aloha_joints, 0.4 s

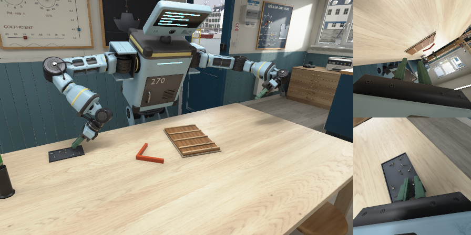R joints 94 92 -118 129 -141 96 163, 191 -567 788, -24 -68 -69, -94 34 0, 13. L joints 103 69 -86 61 -38 102 25, 466 456 960, -17 -81 -56, 58 -54 60, 28. Torso joints 417. Base. Camera 1239 -709 1321, -76 54 -37, 57 82 3
[1.805, 1.205, -1.497, 1.066, -0.663, 1.773, 0.428, 0.25, 1.641, 1.608, -2.061, 2.243, -2.460, 1.682, 2.840, 0.12, 0.417, 0.000, 0.000, 0.000]

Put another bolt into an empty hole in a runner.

[1.805, 1.205, -1.497, 1.066, -0.663, 1.773, 0.428, 0.25, 1.626, 1.586, -2.070, 2.224, -2.465, 1.665, 2.859, 0.12, 0.417, 0.000, 0.000, 0.000]
